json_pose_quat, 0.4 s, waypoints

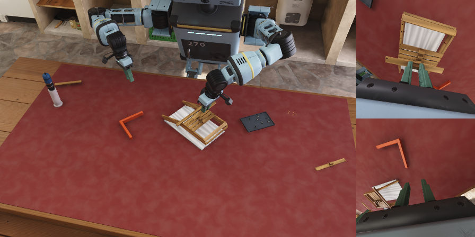R 399 -337 185, 14 23 -96, -69 -68 -26, 30. L 515 67 162, -14 -22 -97, 84 -54 0, 17. Base. Camera 1556 206 1241, -65 -17 -74, -22 97 -3
{"right": {"position": [0.399, -0.337, 0.185], "rotation": [0.134, -0.916, 0.378, -0.020], "gripper": 0.030}, "left": {"position": [0.515, 0.067, 0.162], "rotation": [0.063, 0.870, 0.476, -0.112], "gripper": 0.017}, "base": [0.000, 0.000, 0.000]}

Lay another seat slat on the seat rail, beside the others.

{"right": {"position": [0.384, -0.435, 0.170], "rotation": [0.103, -0.897, 0.429, -0.007]}, "left": {"position": [0.539, 0.081, 0.127], "rotation": [-0.002, 0.881, 0.473, -0.009], "gripper": 0.010}}
